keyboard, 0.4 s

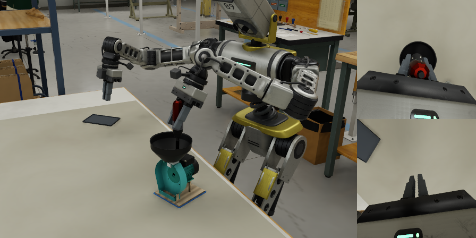R -286 532 1525, -15 98 -14, 67 0 -74, 9. L -9 458 1089, -43 87 -23, -46 1 89, 30. Base. Camera 724, 0 38 93, 100 -1 0

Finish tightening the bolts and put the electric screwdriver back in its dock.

L> x30
